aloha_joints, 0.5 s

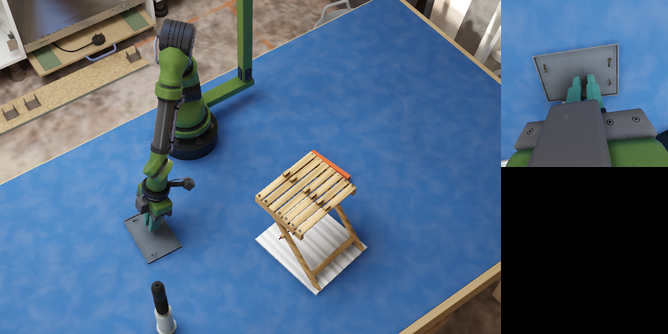R joints 21 18 -23 135 -11 24 46, 211 -239 32, 0 -20 -98, -100 1 0, 12. Camera 1139 -574 1605, -48 33 -81, 57 82 0
[0.375, 0.312, -0.403, 2.356, -0.184, 0.422, 0.796, 0.13]

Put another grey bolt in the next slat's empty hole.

[0.389, 0.356, -0.388, 2.358, -0.151, 0.372, 0.807, 0.13]
